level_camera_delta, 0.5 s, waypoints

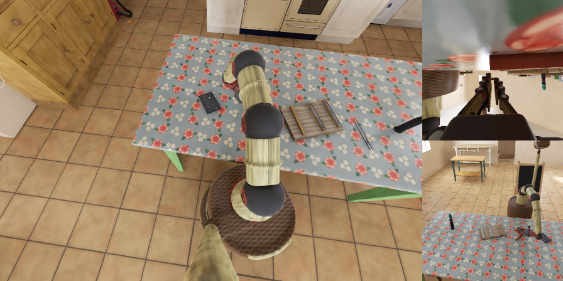R 286 814 533, 65 29 -71, 74 0 67, 5. Base. Camera 1623, 0 92 40, 100 0 0

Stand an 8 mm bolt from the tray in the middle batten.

R531453508510506508501 B500500500
